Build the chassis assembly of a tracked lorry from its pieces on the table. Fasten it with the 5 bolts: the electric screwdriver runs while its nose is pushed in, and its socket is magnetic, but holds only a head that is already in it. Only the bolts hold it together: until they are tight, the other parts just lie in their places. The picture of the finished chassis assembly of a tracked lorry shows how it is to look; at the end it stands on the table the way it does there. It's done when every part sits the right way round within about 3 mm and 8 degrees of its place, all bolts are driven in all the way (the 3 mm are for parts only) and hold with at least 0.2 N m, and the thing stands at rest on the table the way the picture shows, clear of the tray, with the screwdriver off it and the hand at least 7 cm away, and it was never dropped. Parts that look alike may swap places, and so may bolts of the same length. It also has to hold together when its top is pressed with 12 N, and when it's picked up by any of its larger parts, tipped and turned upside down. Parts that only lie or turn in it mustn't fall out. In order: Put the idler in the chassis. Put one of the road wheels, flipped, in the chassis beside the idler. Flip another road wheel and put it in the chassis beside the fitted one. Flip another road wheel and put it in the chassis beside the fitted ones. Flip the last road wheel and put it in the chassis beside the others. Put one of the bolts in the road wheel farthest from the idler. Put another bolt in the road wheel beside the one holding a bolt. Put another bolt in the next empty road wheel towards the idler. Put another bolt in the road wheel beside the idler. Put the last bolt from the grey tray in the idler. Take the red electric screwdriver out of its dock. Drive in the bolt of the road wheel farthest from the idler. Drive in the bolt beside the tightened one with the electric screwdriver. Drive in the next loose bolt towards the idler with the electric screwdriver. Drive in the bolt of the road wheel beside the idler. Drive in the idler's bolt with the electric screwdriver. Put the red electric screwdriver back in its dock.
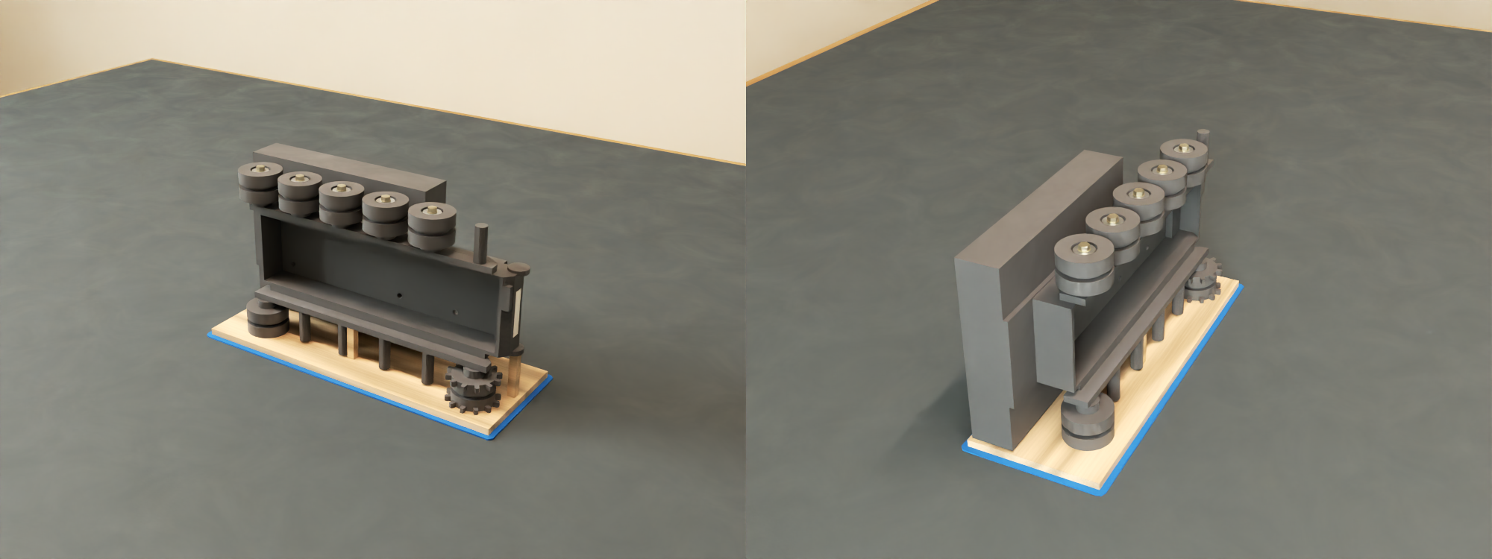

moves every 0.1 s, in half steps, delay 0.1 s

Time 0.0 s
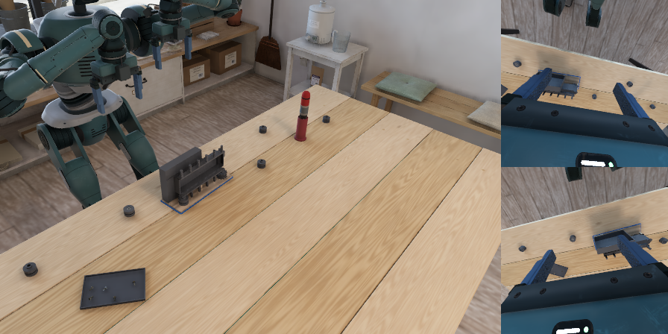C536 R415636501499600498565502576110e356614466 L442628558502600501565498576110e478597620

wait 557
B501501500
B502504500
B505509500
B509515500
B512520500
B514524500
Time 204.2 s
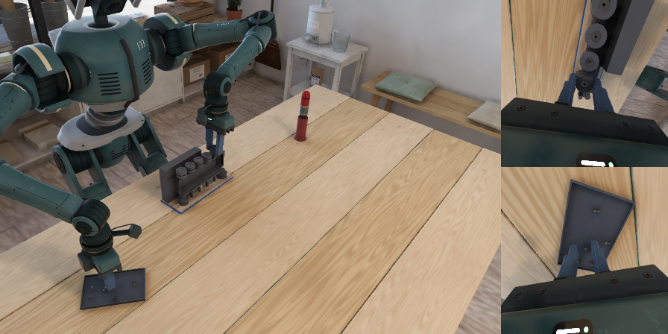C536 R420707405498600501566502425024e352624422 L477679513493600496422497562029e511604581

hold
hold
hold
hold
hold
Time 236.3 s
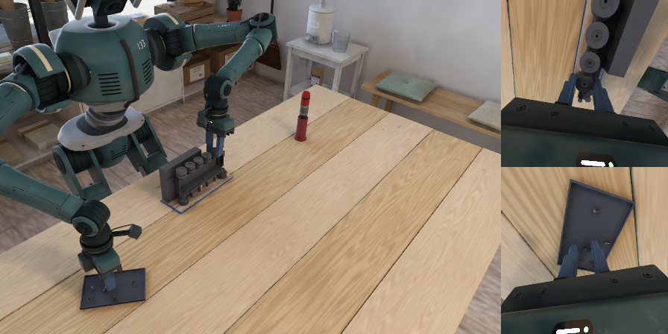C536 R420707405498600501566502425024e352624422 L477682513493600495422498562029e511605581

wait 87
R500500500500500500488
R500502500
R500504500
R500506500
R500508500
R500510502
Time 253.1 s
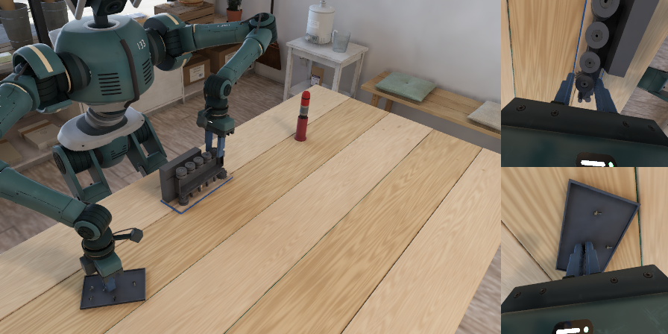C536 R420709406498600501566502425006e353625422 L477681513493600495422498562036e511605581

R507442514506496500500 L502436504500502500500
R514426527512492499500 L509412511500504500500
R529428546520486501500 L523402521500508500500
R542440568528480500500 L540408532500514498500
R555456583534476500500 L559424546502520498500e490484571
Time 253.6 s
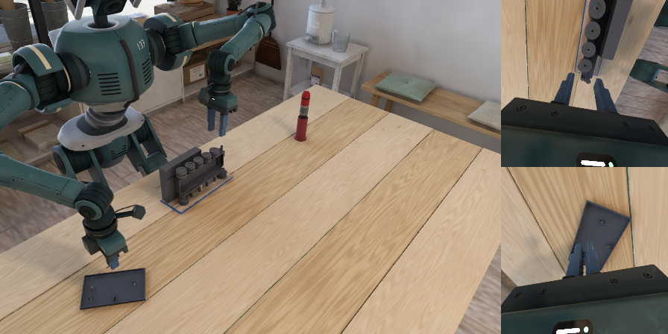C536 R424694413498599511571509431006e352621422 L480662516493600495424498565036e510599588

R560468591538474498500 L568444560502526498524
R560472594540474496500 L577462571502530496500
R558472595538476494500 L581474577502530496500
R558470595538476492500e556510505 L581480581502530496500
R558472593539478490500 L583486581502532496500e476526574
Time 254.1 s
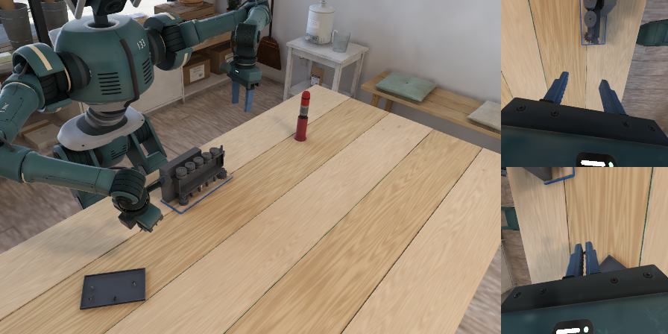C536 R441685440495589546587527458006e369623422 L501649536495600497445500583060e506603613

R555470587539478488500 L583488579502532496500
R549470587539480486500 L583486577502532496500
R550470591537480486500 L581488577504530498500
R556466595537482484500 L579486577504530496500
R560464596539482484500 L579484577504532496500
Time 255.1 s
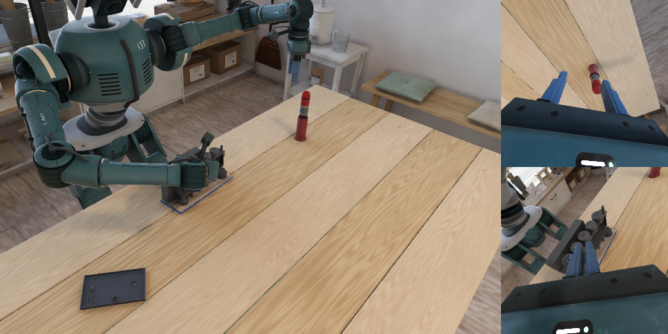C536 R469669486492544589599512503006e396638433 L541641574499600501496499600060e498611631

R544492565529494484500 L570532568502526496500
R526522538517498491500 L549568545502520496500
R511530515508500496500 L528576524502512498500
R504522504 L512560507
R500512500 L504534500
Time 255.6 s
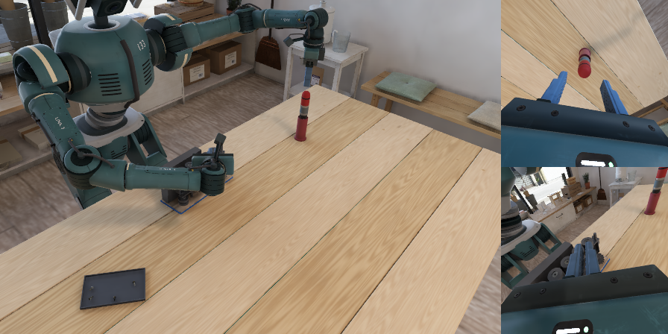C536 R478671498492527596600501509006e406646443 L554655587500600502515498599060e496614633

hold
R500504500
R502504498
hold
hold
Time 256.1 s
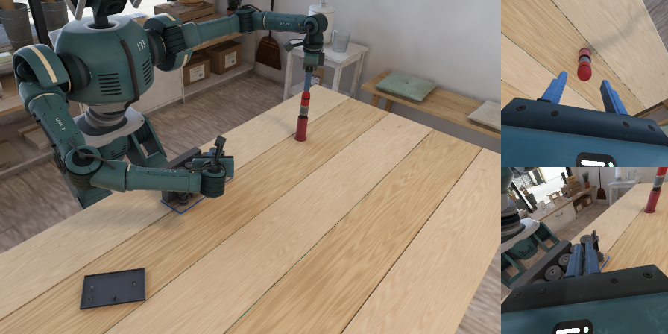C536 R478673498492527596600501509006e407647443 L554657587501600502514498599060e496615634

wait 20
R498500508
R497502522
R498502536
R499500548
R499500550
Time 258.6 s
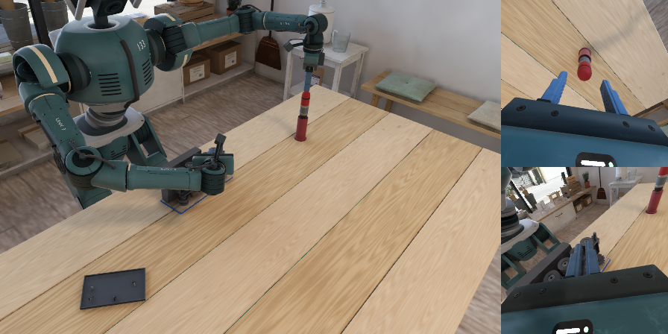C536 R478673503491527596600501509006e407648443 L554656587501600502514498599060e496615634

R499500546
R498500536
R499502522
R499504510
R498504506
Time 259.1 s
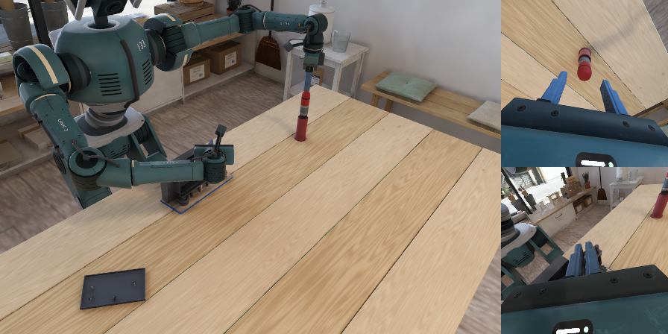C536 R477673513492527596600501509006e407649445 L554657587501600502514498599060e496615634

R498502506
R500502504
R500500504
hold
R500500500
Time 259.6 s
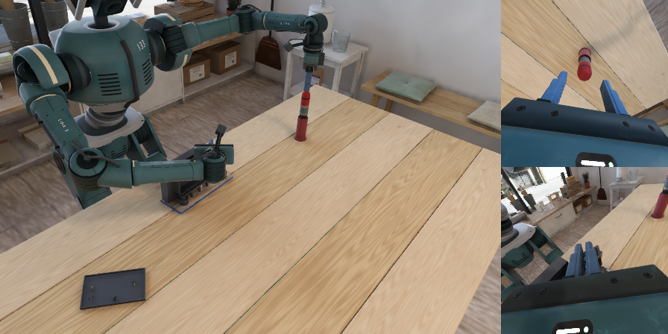C536 R477673514491527596600501509006e407650445 L554657587501600502514498599060e496615634

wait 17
R500502500
R498508500
R498510500
R498510500
R500506500
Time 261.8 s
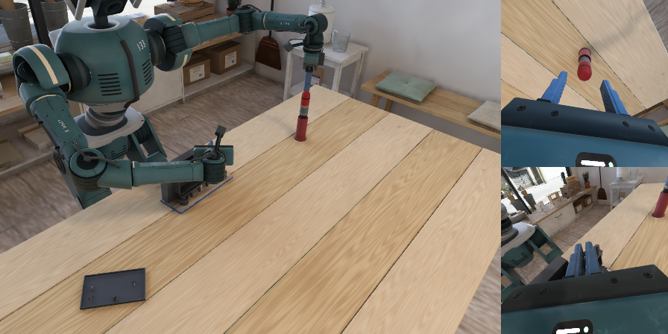C536 R477675514492527596600501509006e407651445 L554657587501600502514498599060e496615634

R500504500
R500504500
R500504502
hold
R500502502
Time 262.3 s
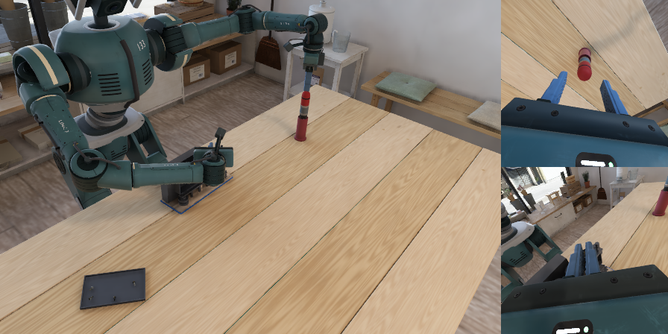C536 R477676514492527596600501509006e407651446 L554657587501600502514498599060e496615634

R500504500
R498504498
R500504500
hold
R500504500
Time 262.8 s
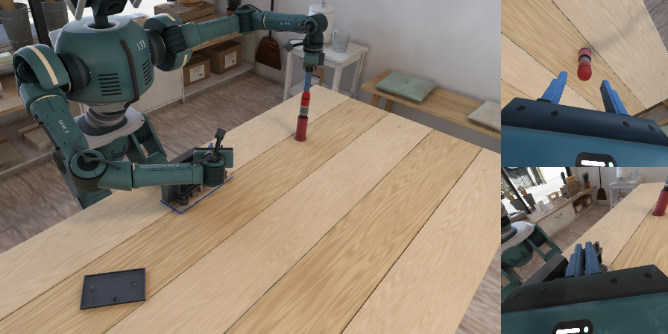C536 R477676514492527596600501509006e407651446 L554656587501600502514498599060e496615634

hold
R500506500
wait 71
R500506500498500500515
R500506500498500500506
hold
hold
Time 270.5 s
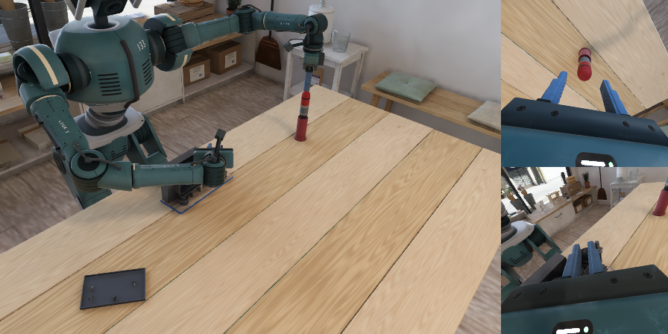C536 R477677514491527596600501509012e407651446 L554656587501600502514498599060e496615634

R500498494
R501486480
R502470460
R500456438498500498500
R495454420492500496500
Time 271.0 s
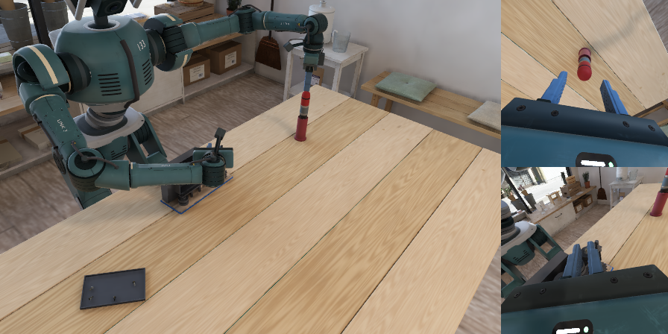C536 R477671506492528596600500509012e406648443 L554656587501600502514498599060e496615634

R488462409486498493500
R478480401477496491500
R468504400471494488500
R460522402465494486512
R452536405461492484500e450466463
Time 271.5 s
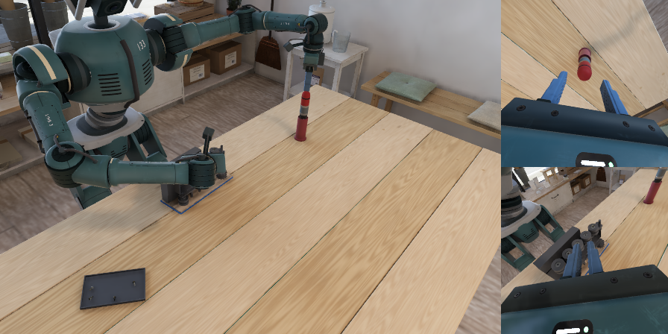C536 R470668481492549587599493512013e398638434 L554657587501600502514498599060e496615634

R448542407459492484500
R446544407459490486500
R448544407459488486500
R452542405459488486500
R454540405457488489500
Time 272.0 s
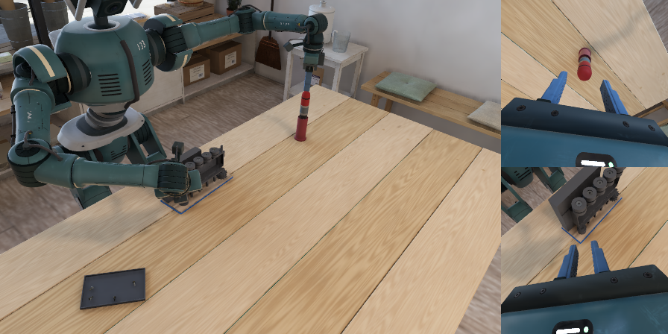C536 R457679456495578563596486525024e384632426 L554656587501600502514498599060e496615634

R452540403457488491500e451476485
R450540405457486491500
R448542407457486491500
R448542409457484493500
R448540405457484493500
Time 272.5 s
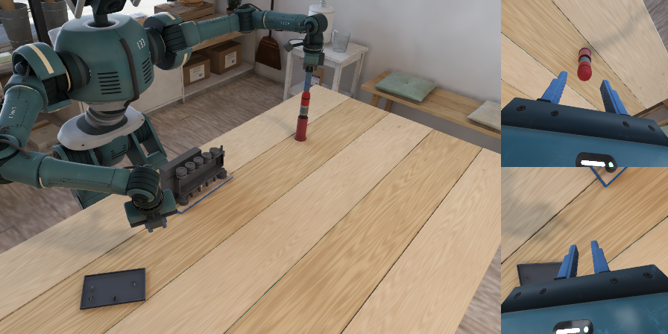C536 R444689431497596528591491541024e370628423 L554657587501600502514498599060e496614634

R452542407460486494500
R457550415464488496500
R470556434472490498500
R482556461482494499500
R491546483
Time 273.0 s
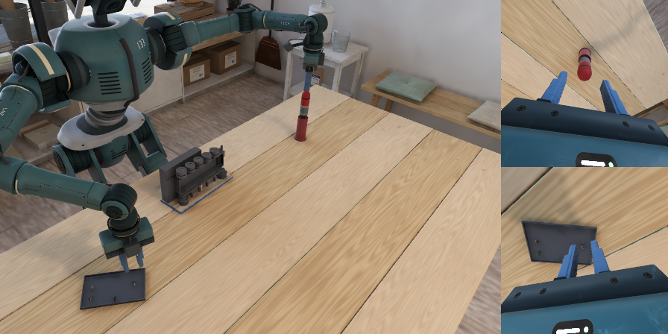C536 R435702412499600500586501552024e362630422 L554656587501600502514498599060e496614634

R496530496498498500500
R500514498
R502508500
R502506500
R502506500
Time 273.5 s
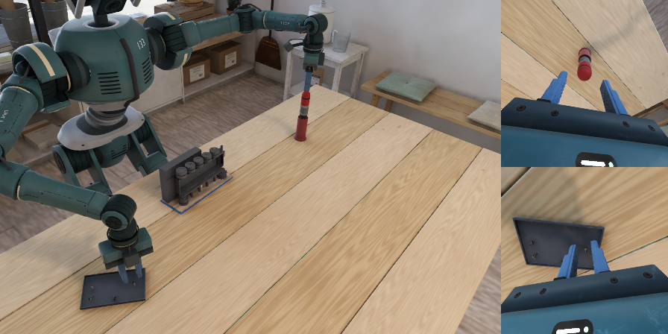C536 R435707411499600499585502552024e362632423 L554657587501600502514498599060e496614634

R502504498
hold
R500500500
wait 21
R500500500500500500488
R500502502500504500500
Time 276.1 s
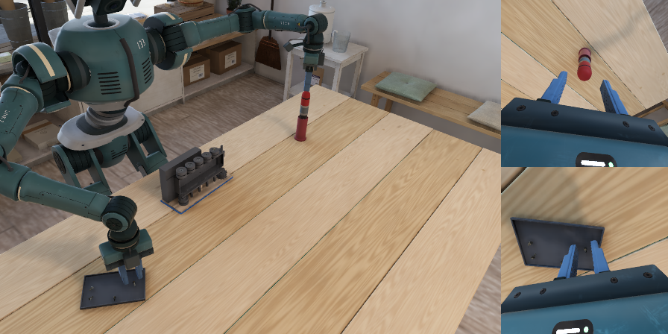C536 R435708411499600499585502552024e362632423 L554657587501600502514498599060e496614634

R500504502500508500500
R500504502500510500500
R500504500500510500500
R500506500
R498508500
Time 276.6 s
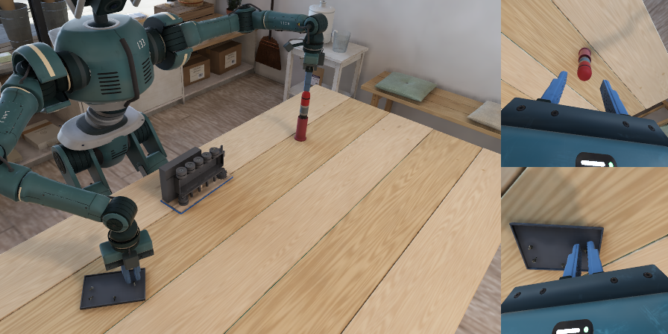C536 R435708411499600499589502546012e363633423 L554657587501600502514498599060e496614634

R498508502
R498506500
R500506500
hold
R500504500
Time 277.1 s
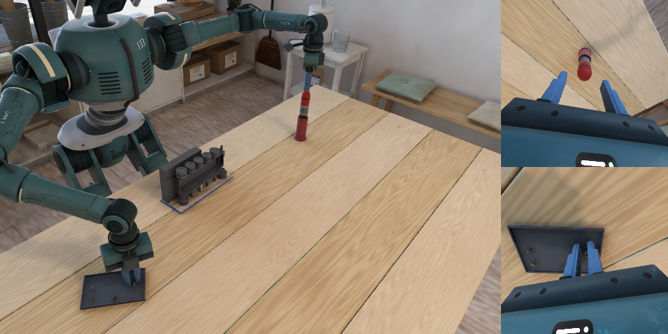C536 R434710411499600499589502546012e363633423 L554656587501600502514498599060e496614634

R500500500
hold
hold
hold
hold
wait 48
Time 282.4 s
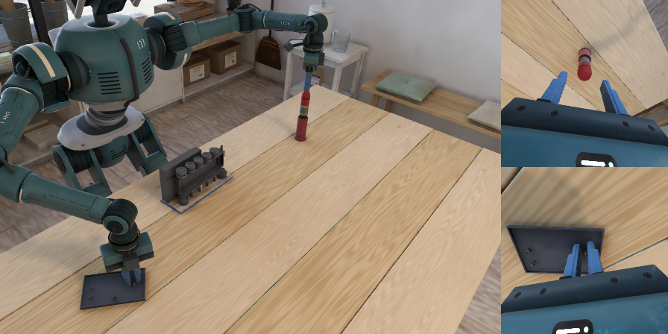C536 R434710411499600499589502546012e363633423 L554657587501600502514498599060e496614634

hold
hold
R500502502500500500488
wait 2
R498502500
R498496500
R498478500
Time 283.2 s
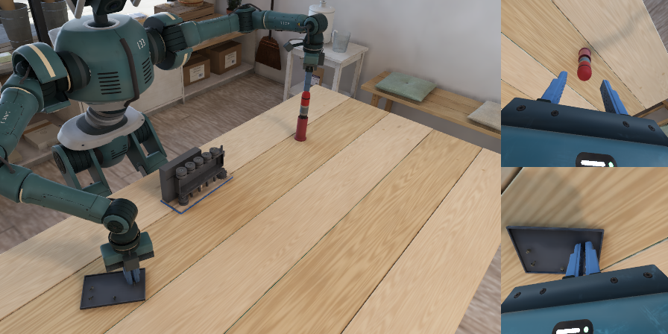C536 R434710411499600499589502546006e362633423 L554657587501600502514498599060e496614634

R500452504
R504422508502502500500
R511404515506502502500
R516402533514502505500
R521410553520502507500
